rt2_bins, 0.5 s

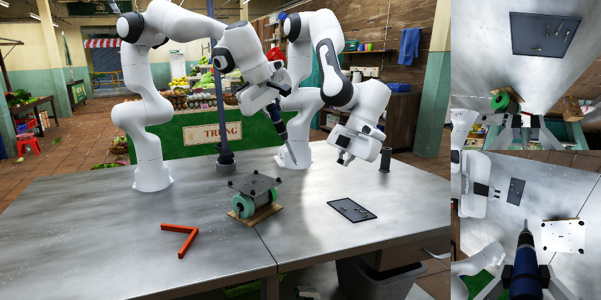R 456 54 372, 1 41 -91, 31 -87 -39, 31. L 507 292 181, 0 -43 -90, 100 8 -4, 11. Camera 1300 -319 541, -92 23 -31, 25 97 -5

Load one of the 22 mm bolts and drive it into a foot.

0 97 105 121 64 128 128 255 148 160 69 191 129 152 220
